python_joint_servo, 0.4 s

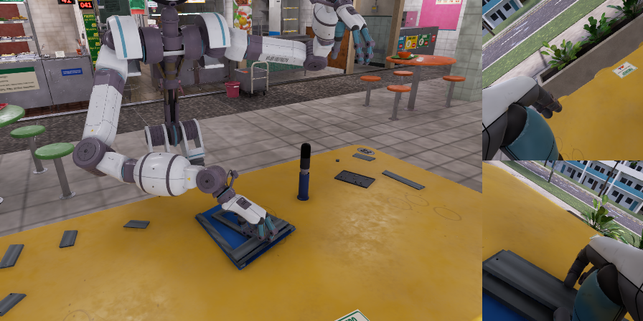R joints 56 25 -60 87 28 -45 34, 763 45 778, 10 19 -98, 90 41 17, 20, tips 24 31 133, 26 86 135, 9 56 79. L joints 65 71 -13 113 72 -96 26, 611 476 1299, 0 0 -100, -100 0 0, 119, tips 21 14 152, 30 -130 154, 6 -130 154. Torso joints 521. Base. Camera 1529 -368 1458, -83 38 -42, 43 90 -3
right.servo_j([0.985, 0.429, -1.042, 1.511, 0.489, -0.791, 0.592])
right.gripper.move(0.020)
right.move_thumb(0.024, 0.031, 0.133)
right.move_index(0.026, 0.086, 0.135)
right.move_middle(0.009, 0.056, 0.079)
left.servo_j([1.138, 1.232, -0.232, 1.969, 1.256, -1.673, 0.455])
left.gripper.move(0.119)
left.move_thumb(0.021, 0.014, 0.152)
left.move_index(0.030, -0.130, 0.154)
left.move_middle(0.006, -0.130, 0.154)
torso.move(0.521)
base.move(0.000, 0.000, 0.000)

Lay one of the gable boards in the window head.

right.servo_j([0.983, 0.427, -1.042, 1.506, 0.487, -0.785, 0.591])
right.gripper.move(0.005)
right.move_thumb(0.025, 0.036, 0.131)
right.move_index(0.027, 0.080, 0.133)
